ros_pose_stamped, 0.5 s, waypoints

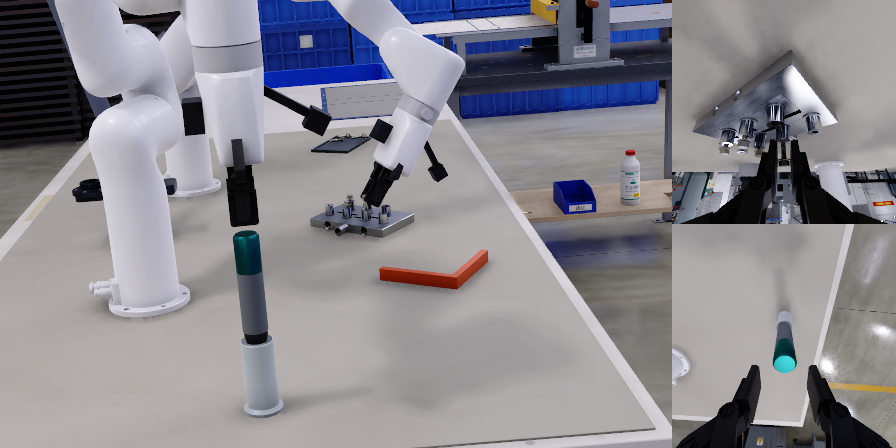R 252 -718 265, 0 0 -100, 9 -100 0, 50. L 437 -34 69, -53 -15 -83, 24 -97 3, 13. Camera 347 -1870 588, 1 95 -30, 100 -3 -7
right_pose: {position: {x: 0.2518, y: -0.7180, z: 0.2654}, orientation: {x: -0.999, y: -0.045, z: 0.002, w: 0.001}}
right_gripper: {position: 0.0497}
left_pose: {position: {x: 0.4374, y: -0.0338, z: 0.0688}, orientation: {x: 0.951, y: 0.110, z: -0.287, w: 0.046}}
left_gripper: {position: 0.0135}

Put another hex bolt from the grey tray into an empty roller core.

right_pose: {position: {x: 0.2523, y: -0.7181, z: 0.2654}, orientation: {x: -0.999, y: -0.053, z: 0.003, w: 0.001}}
left_pose: {position: {x: 0.4360, y: -0.0345, z: 0.0621}, orientation: {x: 0.951, y: 0.110, z: -0.286, w: 0.045}}
left_gripper: {position: 0.0005}
